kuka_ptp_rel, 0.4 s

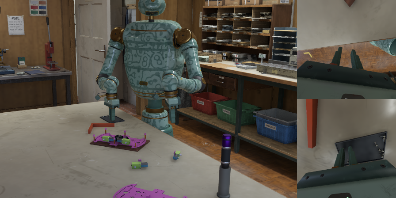R joints 25 14 -47 98 68 -126 -59, 374 -83 23, 0 1 -100, -46 -89 -1, 13. L joints 32 28 -11 87 88 -147 15, 472 367 109, -6 6 -100, -79 -62 1, 28. Torso joints 366. Base. Camera 2063 1158 626, -84 -49 -23, -51 86 1

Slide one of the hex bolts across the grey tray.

R: PTP_REL {A1 0.42, A2 0.03, A3 0.50, A4 1.90, A5 2.77, A6 -3.59, A7 2.67}
L: PTP_REL {A1 0.00, A2 0.00, A3 -0.02, A4 0.05, A5 0.05, A6 -0.05, A7 0.08}
